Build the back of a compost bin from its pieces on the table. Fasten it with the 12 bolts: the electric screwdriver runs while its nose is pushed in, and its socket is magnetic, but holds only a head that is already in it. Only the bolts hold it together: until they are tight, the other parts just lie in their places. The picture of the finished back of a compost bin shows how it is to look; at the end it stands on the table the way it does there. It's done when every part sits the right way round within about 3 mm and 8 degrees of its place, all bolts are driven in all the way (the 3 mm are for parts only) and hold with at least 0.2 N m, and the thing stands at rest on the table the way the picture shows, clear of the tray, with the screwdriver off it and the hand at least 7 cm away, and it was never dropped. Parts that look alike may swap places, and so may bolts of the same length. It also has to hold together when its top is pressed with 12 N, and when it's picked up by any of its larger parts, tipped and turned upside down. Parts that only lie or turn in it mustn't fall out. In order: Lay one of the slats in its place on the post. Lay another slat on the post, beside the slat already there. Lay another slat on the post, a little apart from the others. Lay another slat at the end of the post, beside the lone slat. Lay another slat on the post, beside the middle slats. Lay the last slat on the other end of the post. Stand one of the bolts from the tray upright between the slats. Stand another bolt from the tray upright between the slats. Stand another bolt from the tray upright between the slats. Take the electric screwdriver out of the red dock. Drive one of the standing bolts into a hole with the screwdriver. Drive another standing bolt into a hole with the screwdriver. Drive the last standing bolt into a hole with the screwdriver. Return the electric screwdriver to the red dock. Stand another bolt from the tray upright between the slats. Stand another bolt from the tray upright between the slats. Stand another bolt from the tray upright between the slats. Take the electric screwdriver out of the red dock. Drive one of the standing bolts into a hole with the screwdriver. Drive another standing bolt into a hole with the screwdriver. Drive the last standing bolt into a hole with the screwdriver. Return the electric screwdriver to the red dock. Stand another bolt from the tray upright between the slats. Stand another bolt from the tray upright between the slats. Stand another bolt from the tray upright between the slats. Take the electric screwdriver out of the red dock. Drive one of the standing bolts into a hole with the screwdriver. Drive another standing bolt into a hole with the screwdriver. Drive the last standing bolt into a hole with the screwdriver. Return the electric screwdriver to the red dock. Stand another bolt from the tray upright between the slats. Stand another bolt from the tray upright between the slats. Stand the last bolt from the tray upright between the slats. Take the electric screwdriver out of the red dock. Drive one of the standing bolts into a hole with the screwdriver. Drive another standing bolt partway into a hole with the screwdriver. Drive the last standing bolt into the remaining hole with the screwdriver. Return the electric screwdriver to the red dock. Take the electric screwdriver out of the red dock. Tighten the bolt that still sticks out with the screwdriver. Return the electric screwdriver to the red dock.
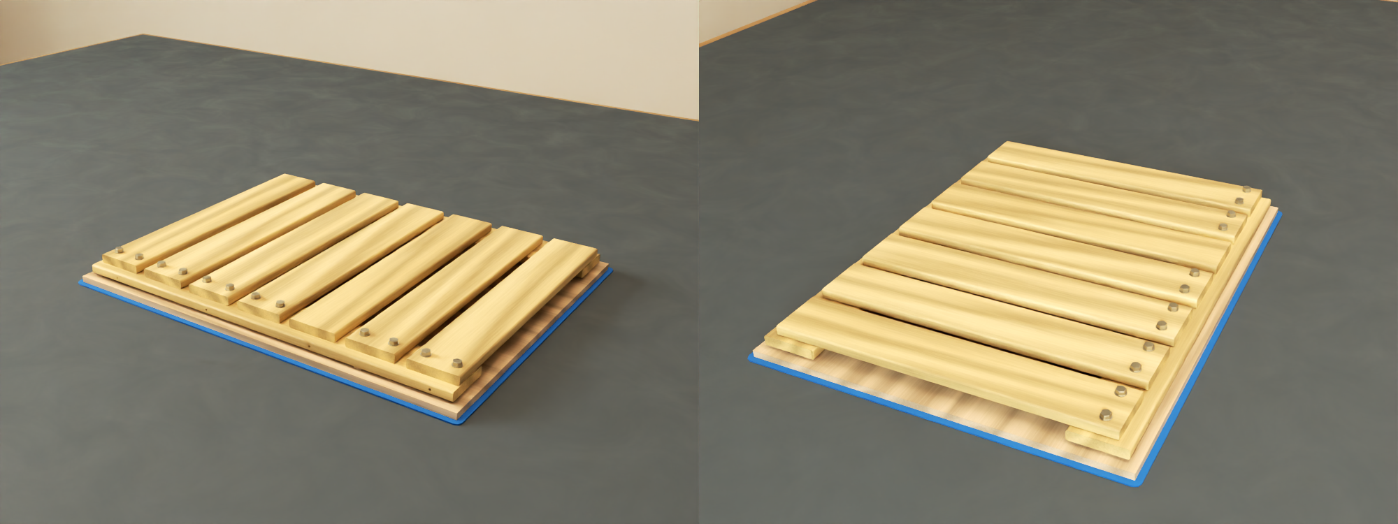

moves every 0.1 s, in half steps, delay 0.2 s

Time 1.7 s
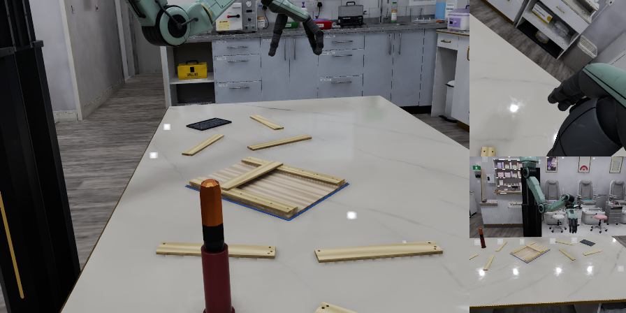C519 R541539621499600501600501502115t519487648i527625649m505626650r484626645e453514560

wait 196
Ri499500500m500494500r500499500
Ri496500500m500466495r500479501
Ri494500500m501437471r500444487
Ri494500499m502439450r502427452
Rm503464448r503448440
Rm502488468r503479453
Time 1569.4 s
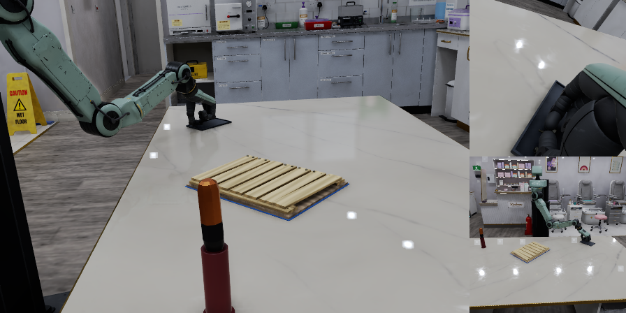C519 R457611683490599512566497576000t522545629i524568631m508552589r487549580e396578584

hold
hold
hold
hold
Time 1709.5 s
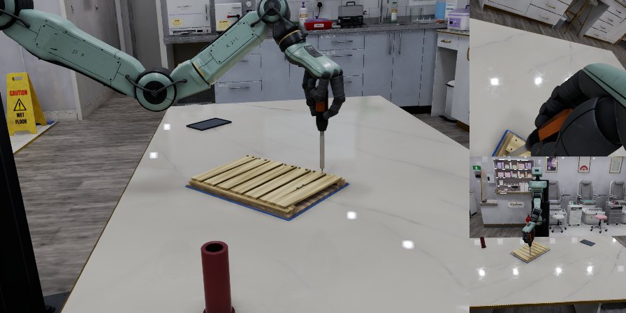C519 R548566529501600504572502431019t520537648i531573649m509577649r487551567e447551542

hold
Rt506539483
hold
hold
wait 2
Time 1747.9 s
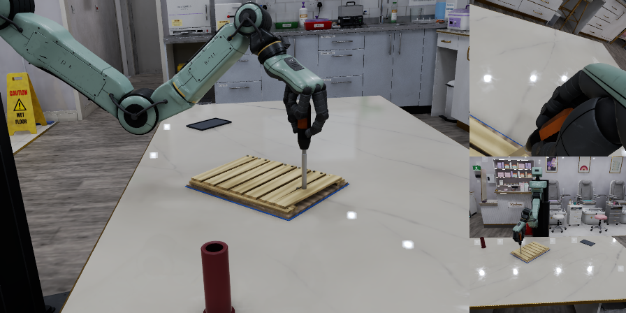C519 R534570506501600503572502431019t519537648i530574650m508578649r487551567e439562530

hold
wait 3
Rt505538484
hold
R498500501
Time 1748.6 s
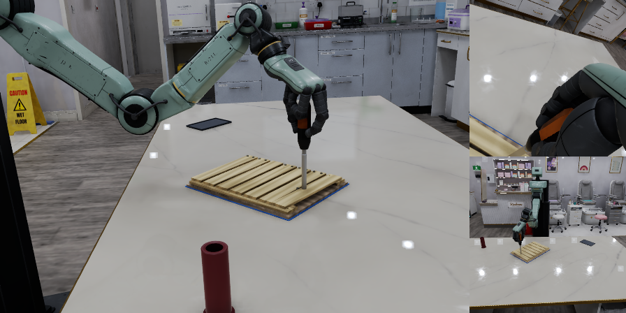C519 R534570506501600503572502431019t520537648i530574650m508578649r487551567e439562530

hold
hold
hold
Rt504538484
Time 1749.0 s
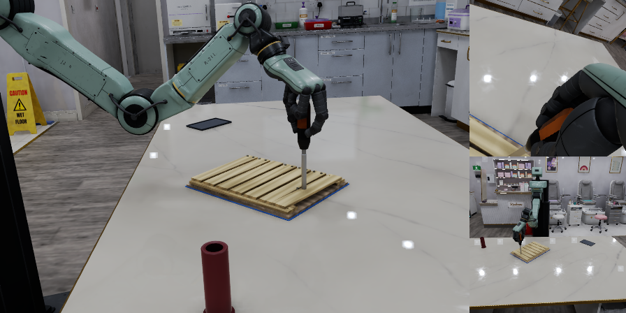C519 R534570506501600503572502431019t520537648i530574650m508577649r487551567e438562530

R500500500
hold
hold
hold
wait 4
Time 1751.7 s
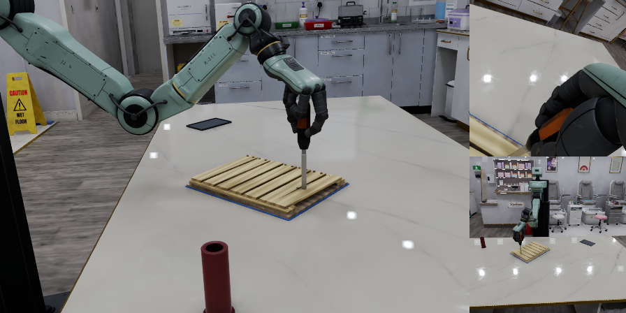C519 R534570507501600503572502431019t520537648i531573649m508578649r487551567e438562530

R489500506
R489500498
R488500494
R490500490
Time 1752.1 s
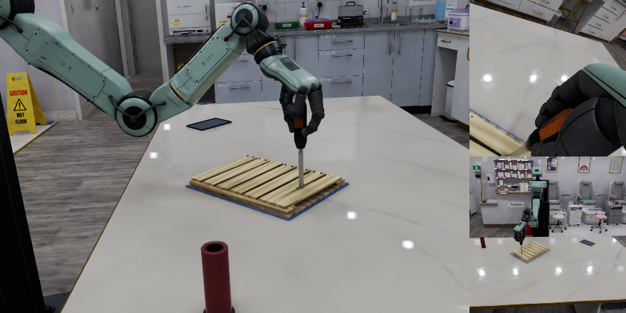C519 R532570508501600503572501431019t520537648i531573649m508578649r487551567e437564531

R490500487
R490500487t504538484
R490500490
R490500490
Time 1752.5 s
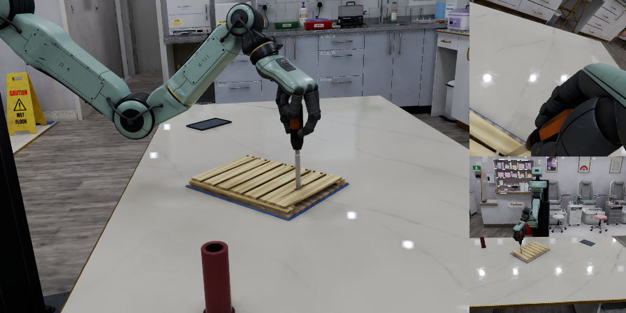C519 R529570505501600503572501431019t520537648i531573649m508578649r487551567e436565530

R491496492
R496490495
R499482496
R497474490
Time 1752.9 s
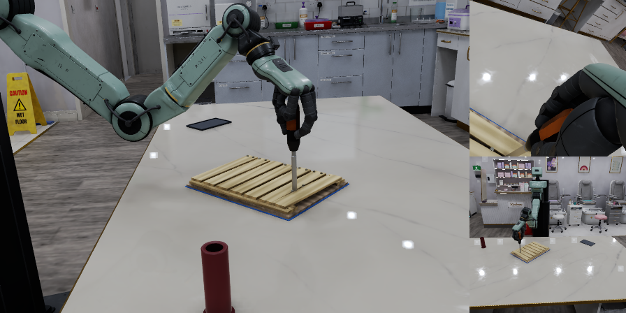C519 R528569504501600503572502431019t520537648i531573649m508578649r487551567e435565529

R493470485
R493470480
R493478485
hold
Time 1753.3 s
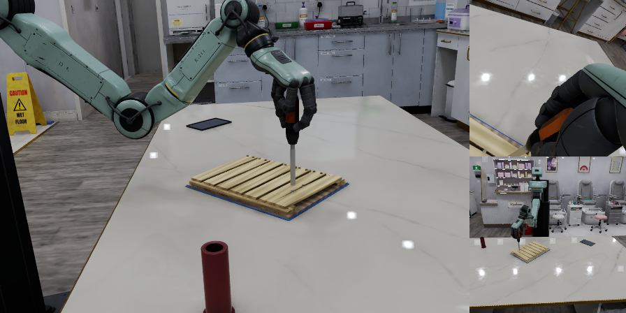C519 R527563501501600503572502431019t520537648i531573649m508578649r487551567e437563527

hold
R500498500
hold
hold
hold
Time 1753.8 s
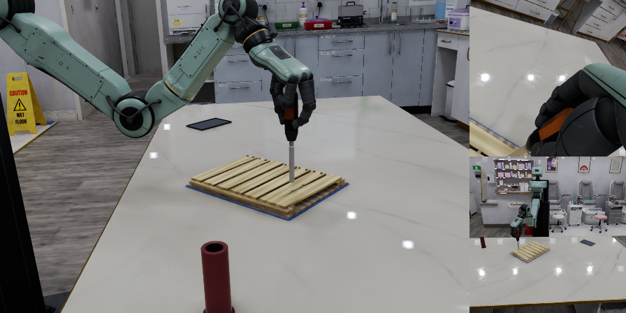C519 R526562500501600503572502431019t520537648i531573649m508578649r487551567e437562526

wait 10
Rm499481492
Rt505538484
hold
hold
hold
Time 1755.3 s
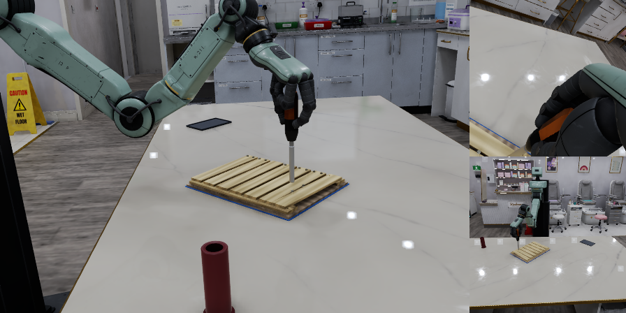C519 R526562500501600503572502431019t520537648i531573650m508578649r487551567e437562526

hold
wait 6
R500500503
R500510510
R502518516
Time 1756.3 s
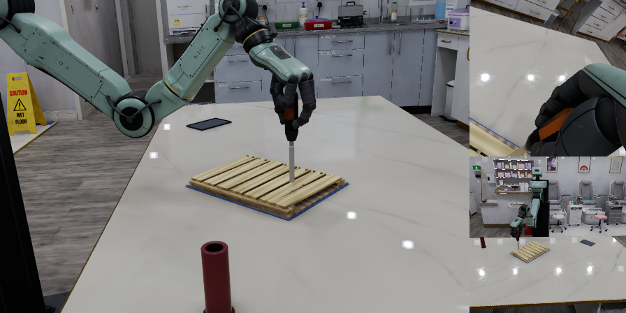C519 R526563500501600503572502431019t521537648i531573650m508577649r487551567e437562526

R501520514
R500516510
R501512504t504538483
R501506502
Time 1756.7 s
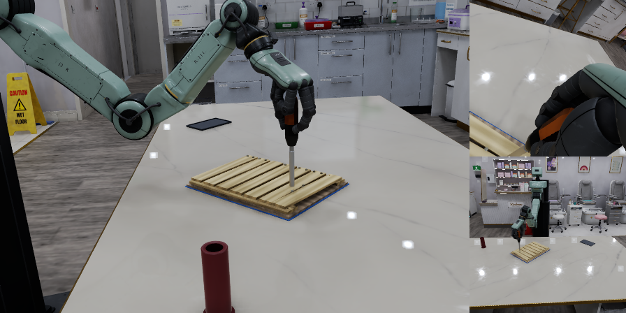C519 R527567503501600503572502431019t521537648i531573650m508577649r487551567e436565528

R498502501
Ri496481492
hold
hold
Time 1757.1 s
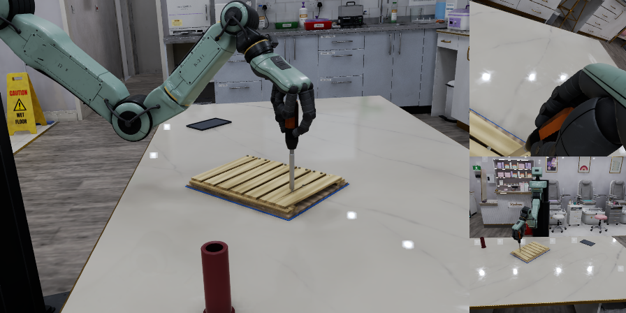C519 R527568503501600503572502431019t521538648i531574650m508578649r487551567e435565528

Rt503538484
hold
hold
hold
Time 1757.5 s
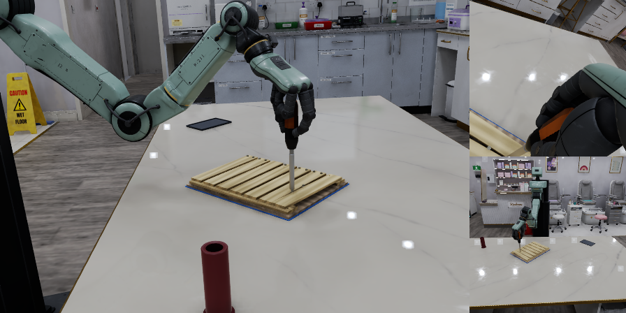C519 R527568503501600503572502431019t520537648i530574649m508577649r487551567e435565528

hold
Rm499481491
hold
hold
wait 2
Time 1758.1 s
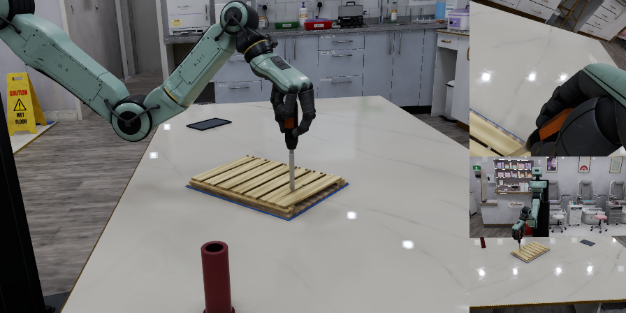C519 R527568503501600503572502431019t520537648i530574649m508577649r487551567e435565528

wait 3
Ri498481493
hold
Ri497481493
hold
hold
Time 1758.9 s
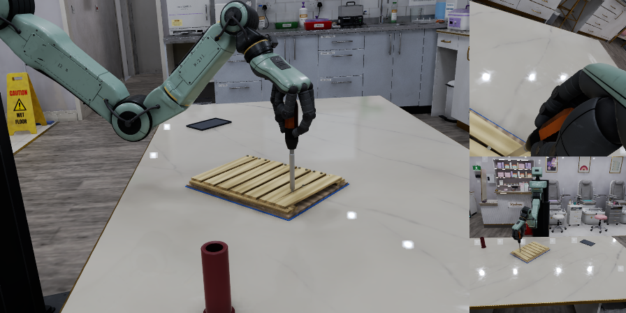C519 R527568503501600503572502431019t520537648i532573649m508578649r487551567e435565528

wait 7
R499498498
hold
hold
hold
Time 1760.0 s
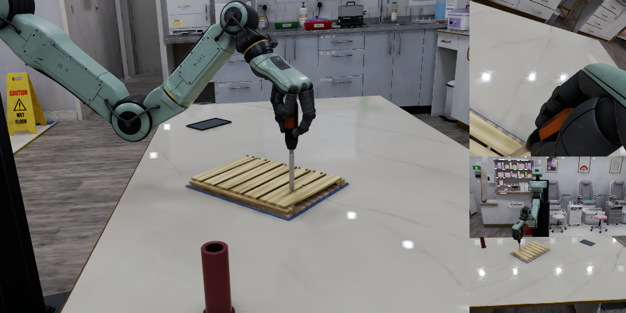C519 R527568503501600503572502431019t520537648i531574650m508578649r487551567e435565528

R499498498
hold
hold
R500498500
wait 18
Rt503538484
hold
R500502500
R500506500
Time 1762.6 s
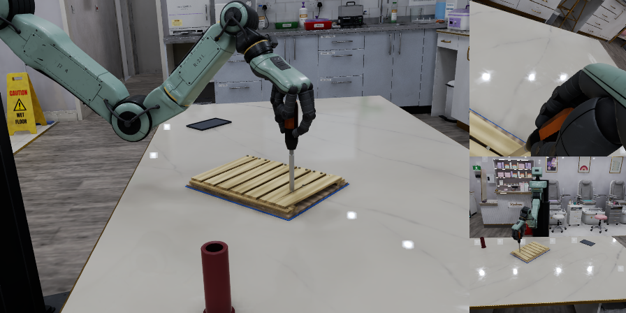C519 R527568503501600503572502431019t520537648i531574650m508578649r487551567e435565528

R500508500
hold
hold
hold
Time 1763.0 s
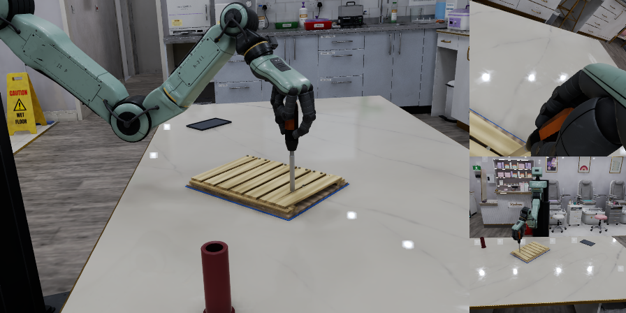C519 R527569503501600503572501431019t520537648i531574650m508577649r487551567e435566528

hold
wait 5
R497506500
hold
R498508501
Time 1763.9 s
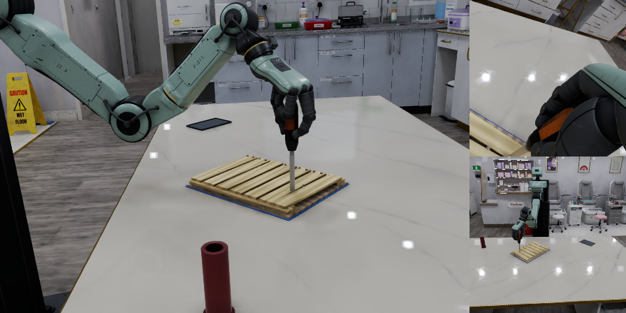C519 R526569503501600503572501431019t520537648i531574650m508577649r487551567e435566528

hold
R500508500
R500508500
R500510500
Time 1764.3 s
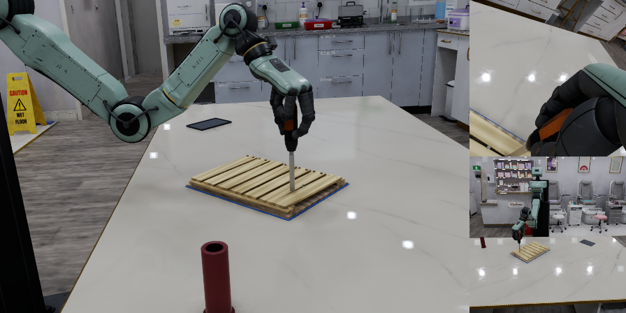C519 R526569503501600503572501431019t520537648i531574649m508577649r487551567e434566528

hold
hold
R500510500i497482493
hold
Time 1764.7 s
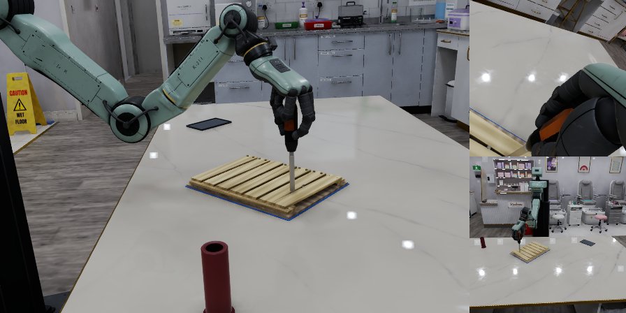C519 R526570503501600503572501431019t519537648i531573649m508578649r487551567e434566528

hold
hold
hold
R501506502
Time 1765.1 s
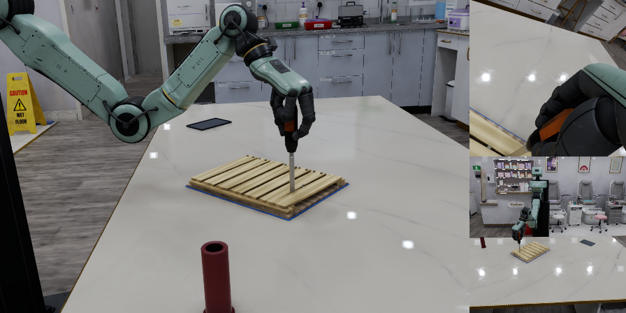C519 R526570503501600503572501431019t519537648i531573649m508578649r487551567e434566528

R501500502
R502494503
R505496506
R506492508t505538484
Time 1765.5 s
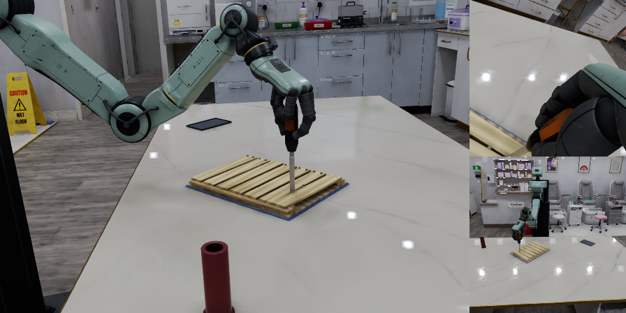C519 R527569503501600503572502431019t519537648i531573649m508578649r487551567e435566528

R503486508
R501480504
R500474500
R502472496
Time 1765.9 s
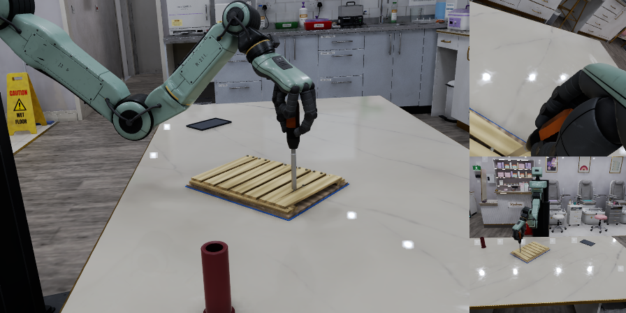C519 R528567504501600503572502431019t520537648i531573649m508577649r487551567e436564529

R503474488
R502482483
R500490490
hold
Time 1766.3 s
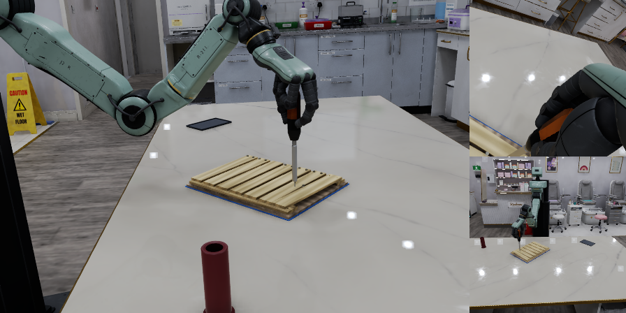C519 R528562502501600503572502431019t520537648i531573649m508577649r487551567e438561527

hold
R500498500
hold
hold
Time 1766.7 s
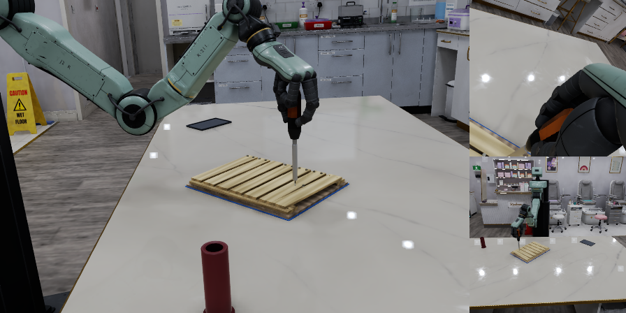C519 R528562502501600503572502431019t520537648i531573649m508577649r487551567e439561527

hold
hold
hold
hold
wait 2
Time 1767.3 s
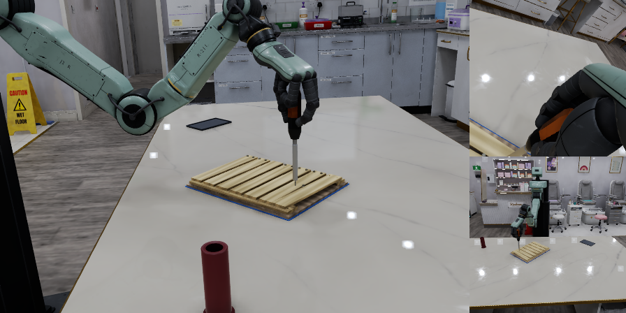C519 R528562502501600503572502431019t520537648i531573649m508577649r487551567e439561527

hold
hold
hold
hold
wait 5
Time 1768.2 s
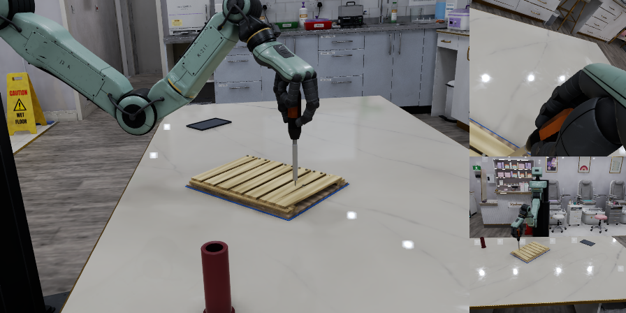C519 R528562502501600503572502431019t520537648i531573649m508577649r487551567e439561527

hold
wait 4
R507498510
R521496524
R537496539
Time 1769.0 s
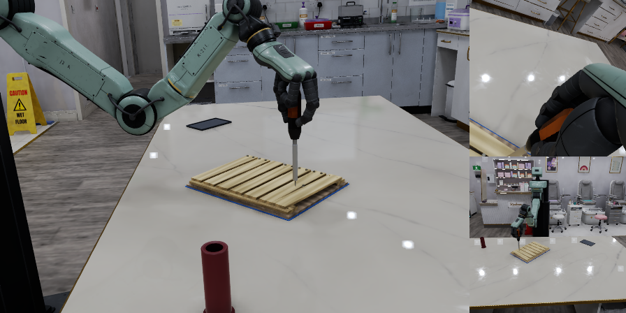C519 R529562503501600503572502431019t520537648i531573649m508577649r487551567e439561528

R550496550
R557494555
R561494557
R557496552
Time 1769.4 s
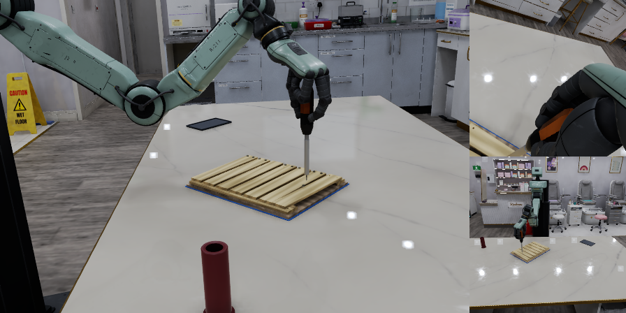C519 R539562513500600503572502431019t520537648i531573649m508577649r487551567e444555533

R554496547499500498500
R541498537
R523502523
R509504508
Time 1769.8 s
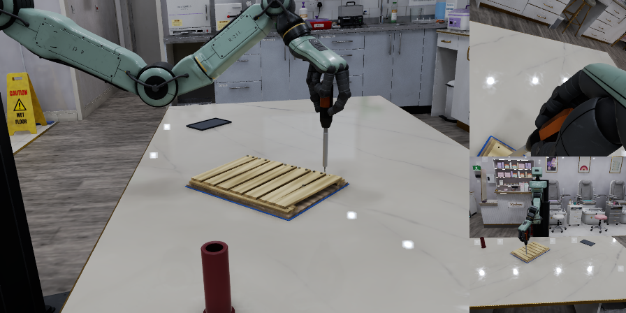C519 R551562523500600503572502431019t520537648i531573649m508577649r487551567e450545539

R501502502
hold
R500498500
hold
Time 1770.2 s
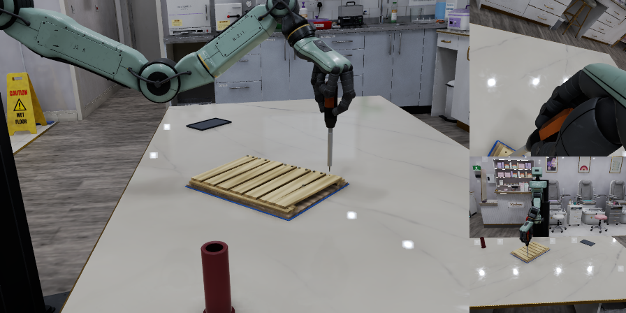C519 R552563524500600503572502431019t520537648i531573649m508577649r487551567e451545540

hold
hold
hold
hold
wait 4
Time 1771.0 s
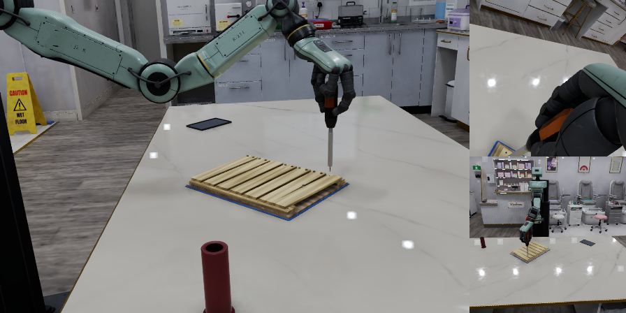C519 R552563524501600503572501431019t520537648i531573649m508577649r487551567e451545540

hold
hold
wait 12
R499502506
R500508510
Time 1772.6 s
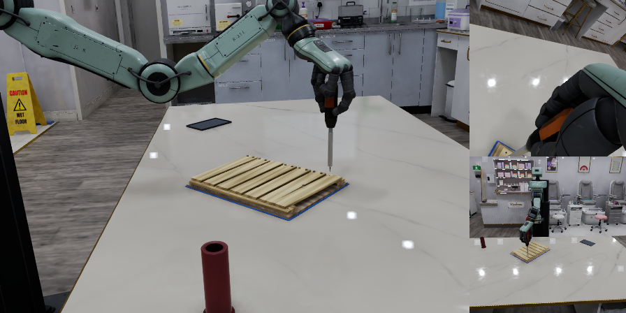C519 R552563524501600503572501431019t520537648i531573649m508577649r487551567e451545540

R500508507
R500506503
R498504501
R498504501
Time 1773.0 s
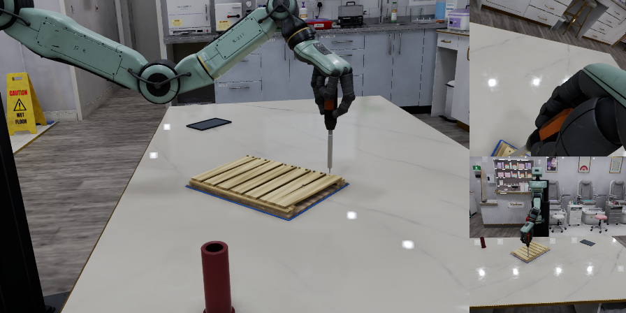C519 R553565526500600503572501431019t520537648i531573649m508577649r487551567e450546540

R500500500
hold
R502498499
hold
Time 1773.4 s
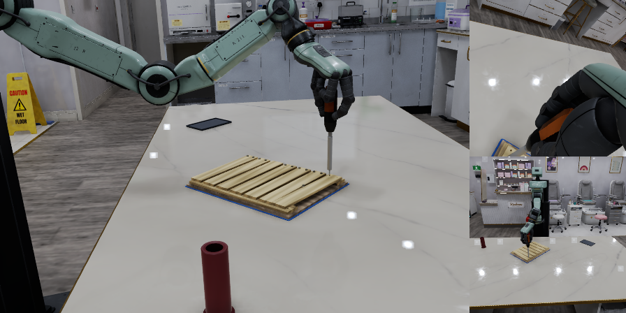C519 R553566526500600503572501431019t520537648i531573649m508577649r487551567e450546540

R497498500
R497498500
hold
hold
